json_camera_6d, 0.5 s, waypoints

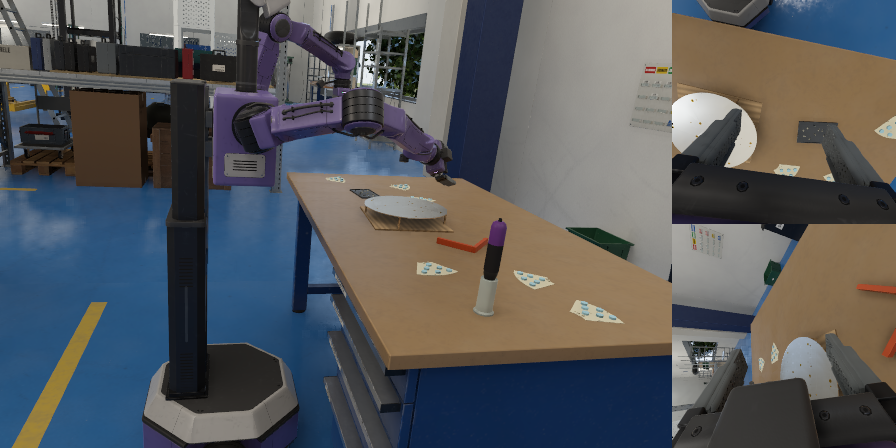R 352 -177 1575, 58 20 79, 7 96 -29, 94. L 13 -403 1952, -8 95 29, -21 -30 93, 94. Base. Camera 523, 8 -95 -29
{"right": {"position": [0.352, -0.177, 1.575], "rotation": [0.814, -0.217, -0.538, 0.066, 0.956, -0.286], "gripper": 0.094}, "left": {"position": [0.013, -0.403, 1.952], "rotation": [-0.975, -0.011, -0.220, -0.207, -0.302, 0.930], "gripper": 0.094}, "base": [0.000, 0.000, 0.000]}

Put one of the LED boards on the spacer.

{"right": {"position": [0.317, -0.163, 1.565], "rotation": [0.945, 0.152, -0.289, -0.183, 0.980, -0.083], "gripper": 0.094}, "left": {"position": [0.012, -0.404, 1.952], "rotation": [-0.975, -0.010, -0.220, -0.207, -0.303, 0.930], "gripper": 0.094}, "base": [0.000, 0.000, 0.000]}
